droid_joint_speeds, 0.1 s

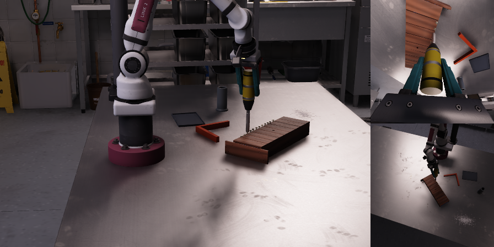R joints 4 10 123 16 48 -97, 347 53 183, 17 30 -94, -86 50 0, 37. Camera 49 -1636 621, 6 95 -30, 100 -6 -1

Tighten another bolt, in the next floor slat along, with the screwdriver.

[0.00, 0.00, 0.00, 0.00, 0.00, 0.00, 0.66]
